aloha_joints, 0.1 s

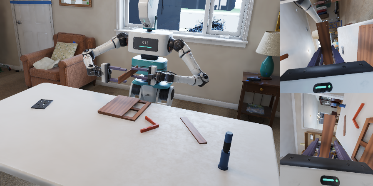R joints 59 44 -73 87 -16 51 -7, 487 -3 244, -2 100 1, 0 1 -100, 68. L joints 21 45 -32 113 -50 50 -164, 392 17 245, 2 -100 1, 1 -1 -100, 44. Torso joints 332. Base. Camera 1922 715 767, -86 -36 -37, -40 92 3
[0.375, 0.780, -0.563, 1.971, -0.877, 0.879, -2.865, 0.34, 1.035, 0.765, -1.268, 1.522, -0.287, 0.883, -0.130, 0.53, 0.332, 0.000, 0.000, 0.000]

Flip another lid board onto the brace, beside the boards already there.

[0.374, 0.780, -0.563, 1.971, -0.877, 0.879, -2.866, 0.24, 1.033, 0.780, -1.262, 1.522, -0.283, 0.899, -0.131, 0.53, 0.332, 0.000, 0.000, 0.000]
